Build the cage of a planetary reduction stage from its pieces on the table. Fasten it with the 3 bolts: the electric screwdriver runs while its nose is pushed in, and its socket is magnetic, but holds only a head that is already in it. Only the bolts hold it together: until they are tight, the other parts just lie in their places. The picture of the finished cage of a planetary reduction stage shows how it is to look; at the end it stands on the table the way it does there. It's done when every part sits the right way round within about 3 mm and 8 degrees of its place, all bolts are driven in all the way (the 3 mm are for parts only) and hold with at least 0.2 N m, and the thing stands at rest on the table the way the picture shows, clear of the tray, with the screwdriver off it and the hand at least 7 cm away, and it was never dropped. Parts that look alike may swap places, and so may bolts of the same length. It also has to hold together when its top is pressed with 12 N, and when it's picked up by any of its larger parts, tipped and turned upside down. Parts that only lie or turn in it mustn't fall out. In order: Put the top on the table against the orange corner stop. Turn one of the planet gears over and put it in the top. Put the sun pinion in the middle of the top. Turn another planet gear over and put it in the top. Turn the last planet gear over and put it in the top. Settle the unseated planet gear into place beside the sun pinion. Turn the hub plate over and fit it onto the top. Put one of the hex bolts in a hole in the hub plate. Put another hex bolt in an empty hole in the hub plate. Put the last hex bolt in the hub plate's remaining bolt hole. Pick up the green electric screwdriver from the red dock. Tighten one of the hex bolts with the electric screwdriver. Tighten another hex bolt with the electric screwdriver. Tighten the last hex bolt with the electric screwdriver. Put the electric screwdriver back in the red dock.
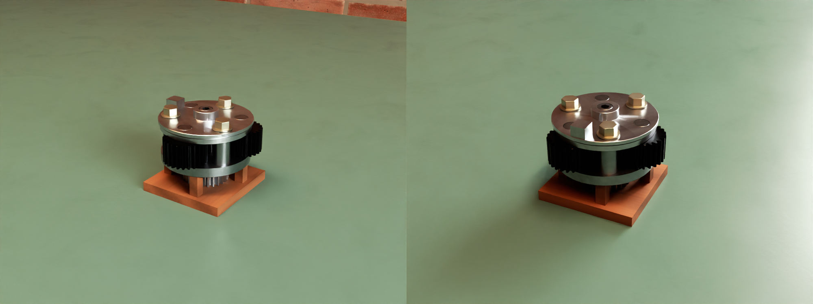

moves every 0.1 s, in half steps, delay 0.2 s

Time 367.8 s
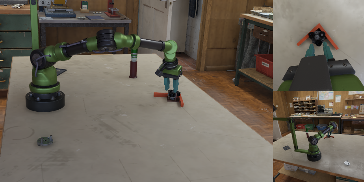C520 R547647656513596525587501451033e473580604

R511486523484500509500
R505490512490500506500
R504496504494500502500
hold
hold
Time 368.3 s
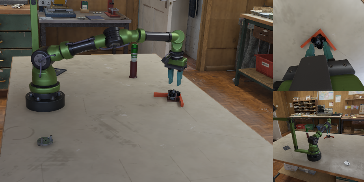C520 R551642663503600509587501451033e478583625

R500500500
hold
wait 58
R500500500500494500500
R498502502498486500500
R496506504498476500500
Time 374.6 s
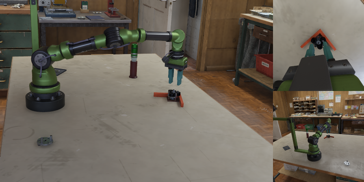C520 R551642663504600508587501451033e478583626

R494506508496464498500
R494508510496452498500
R494508510494444500500
R491512512494440500500
R489510514494438500504
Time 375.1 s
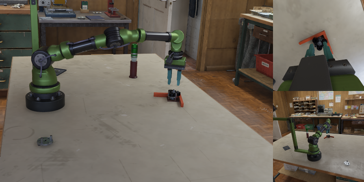C520 R550644664502600506598499481033e478583627

R489510512494438500500
R489508512496440500500
R491508512496448502500
R494508510496456502504e504510506
R494510506498468502497
